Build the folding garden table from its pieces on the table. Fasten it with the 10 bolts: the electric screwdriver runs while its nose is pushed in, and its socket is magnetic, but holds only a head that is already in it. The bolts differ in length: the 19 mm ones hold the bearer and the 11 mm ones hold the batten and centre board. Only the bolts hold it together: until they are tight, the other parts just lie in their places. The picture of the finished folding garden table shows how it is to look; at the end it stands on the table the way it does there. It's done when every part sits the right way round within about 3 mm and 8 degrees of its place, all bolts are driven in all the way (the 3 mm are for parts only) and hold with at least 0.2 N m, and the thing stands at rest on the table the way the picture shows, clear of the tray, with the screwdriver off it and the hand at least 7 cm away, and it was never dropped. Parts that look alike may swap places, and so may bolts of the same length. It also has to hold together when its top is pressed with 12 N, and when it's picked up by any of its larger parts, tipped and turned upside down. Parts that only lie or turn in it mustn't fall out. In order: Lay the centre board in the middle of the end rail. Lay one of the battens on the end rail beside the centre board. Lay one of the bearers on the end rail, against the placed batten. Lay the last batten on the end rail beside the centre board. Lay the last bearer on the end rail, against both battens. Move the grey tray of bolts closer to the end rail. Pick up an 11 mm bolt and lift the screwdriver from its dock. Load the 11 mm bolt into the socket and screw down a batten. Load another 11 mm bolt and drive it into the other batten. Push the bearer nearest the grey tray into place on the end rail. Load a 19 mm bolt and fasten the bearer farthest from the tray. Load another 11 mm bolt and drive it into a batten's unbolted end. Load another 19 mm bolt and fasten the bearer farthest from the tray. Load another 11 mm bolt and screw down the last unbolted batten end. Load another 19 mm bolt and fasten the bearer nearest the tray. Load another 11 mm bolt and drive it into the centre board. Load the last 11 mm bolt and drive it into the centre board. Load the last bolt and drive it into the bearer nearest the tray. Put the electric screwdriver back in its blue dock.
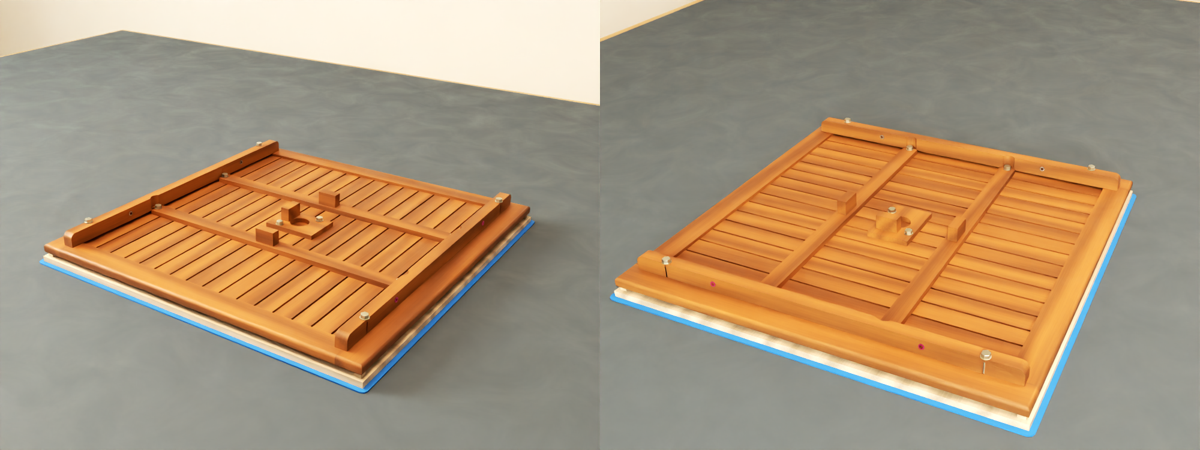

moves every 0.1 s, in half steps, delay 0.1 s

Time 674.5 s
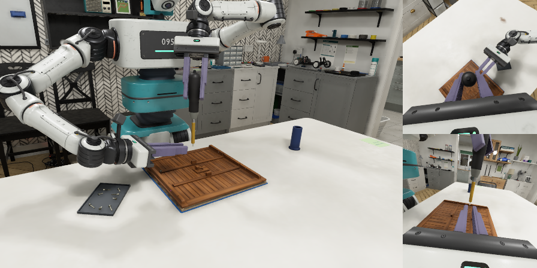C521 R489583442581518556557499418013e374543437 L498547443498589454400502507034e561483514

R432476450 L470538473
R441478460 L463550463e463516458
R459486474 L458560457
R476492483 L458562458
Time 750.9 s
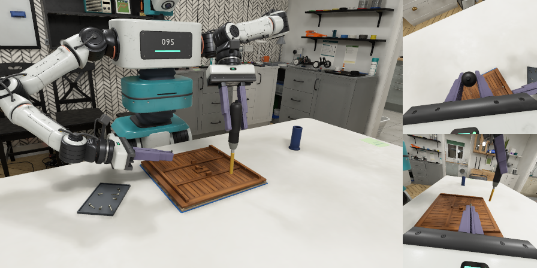C521 R480588439588524542543498410001e361547447 L527564428513588455403503477034e565492514

R521502505500482500500 L472480515500508500500
R532502510501478502500 L451470523501514502500
R540502516499478503500 L432460530501518502500
R544500520499480503500 L416452538500522500500
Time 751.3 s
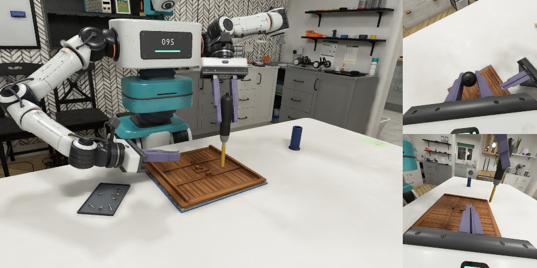C521 R485589441581525553555499417001e370551443 L519559432509588454401502485034e565490515

R540498522500486500500 L414452542500522500500
R532498522500494500500 L424458541500520500500
R523498519 L443466534500516500500e487474500
R515496512 L460476523500512500500
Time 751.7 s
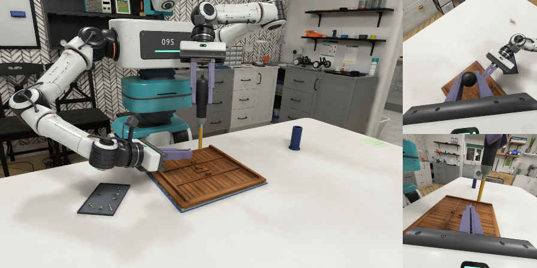C521 R493589445576525560562499422001e380554439 L502549441502588453400503500034e562484514

R510496506 L475486513
L491494505500502500500
hold
L500498500
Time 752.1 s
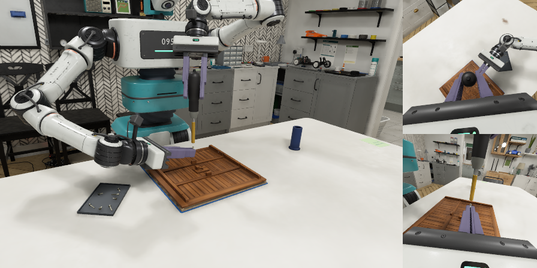C521 R495588446576525560562499422001e381554439 L498547443500588453400503504034e560481514

hold
hold
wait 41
R500498500
R498490501500506500500
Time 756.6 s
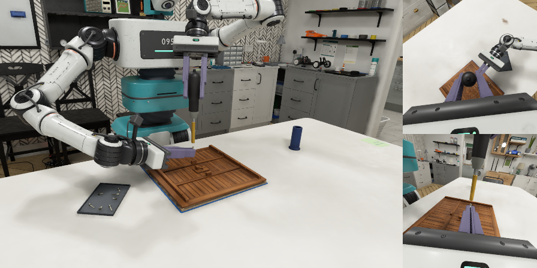C521 R495588446576525560562499422001e381554439 L498547443500588453400503504034e560481514

R498482501500508500500
R498484501500506500500
R502490499
R502494499
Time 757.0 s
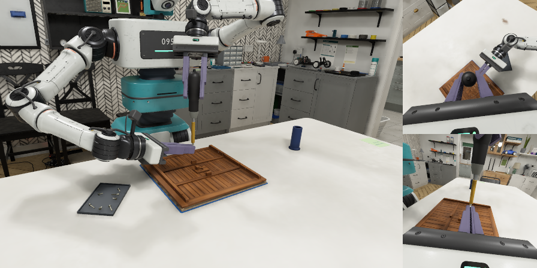C521 R495585447578525557559499419001e378552440 L498547443500588453400503504034e560481514

hold
R501498502
R499498503
R498498501
